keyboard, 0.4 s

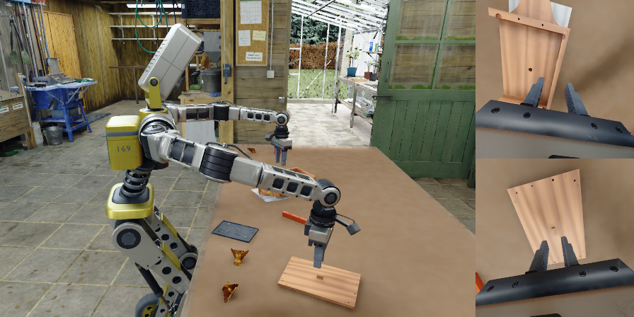R 230 574 790, 0 100 0, -43 0 -90, 26. L 203 523 1476, 0 100 0, -43 0 90, 42. Base. Camera 646, 0 32 95, 100 0 0

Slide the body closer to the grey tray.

R> d1 f3 s3 L> d1 f1 w2
